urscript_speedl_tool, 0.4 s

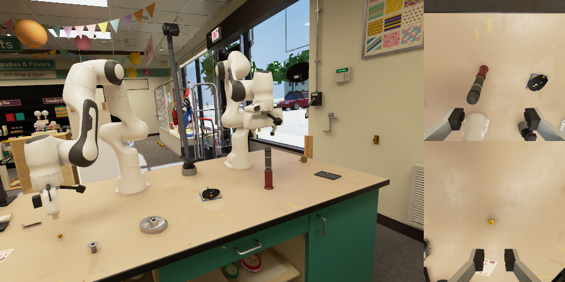R -601 363 721, 0 100 0, 61 0 -79, 26. L 232 171 982, 0 100 0, -92 0 -40, 80. Camera 1227, -1 18 98, 100 7 0

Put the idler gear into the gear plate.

speedl(in_tool([-0.016, -0.016, 0.106, 0.00, 0.00, 0.02]), a=5) # right
rq_move(171) # right
speedl(in_tool([0.000, 0.000, 0.000, 0.00, 0.00, 0.00]), a=5) # left
rq_move(0) # left
